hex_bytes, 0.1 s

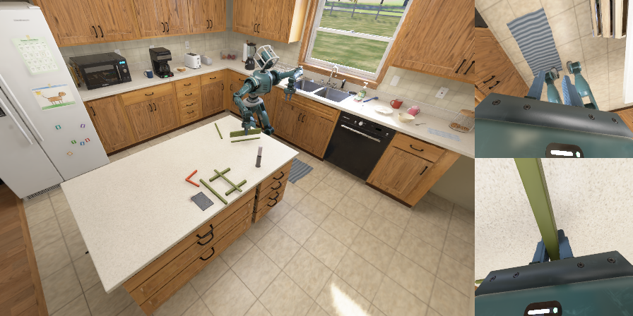R 127 1079 1697, 0 100 -1, 29 -1 -96, 17. L 584 901 2131, 0 100 0, -99 0 -17, 34. Base. Camera 1183, 3 63 77, 100 -4 0

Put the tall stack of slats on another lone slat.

84278A8C4800800800FF3800800800800800800B06800800800
